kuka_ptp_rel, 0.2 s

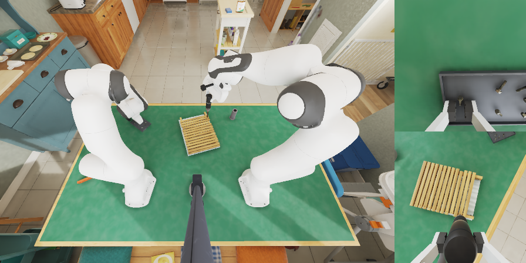R joints 6 5 18 123 30 59 -114, 524 -80 1029, -23 40 -89, 87 50 0, 36. L joints 5 30 -17 135 29 17 104, 527 503 775, 0 0 -100, -61 -79 0, 12. Head 0 60. Camera -93 0 1656, 50 0 -87, 0 -100 0

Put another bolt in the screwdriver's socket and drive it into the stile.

R: PTP_REL {A1 0.02, A2 0.29, A3 0.00, A4 -0.16, A5 -0.06, A6 -0.13, A7 -0.01}
R: GRIP(26.2)
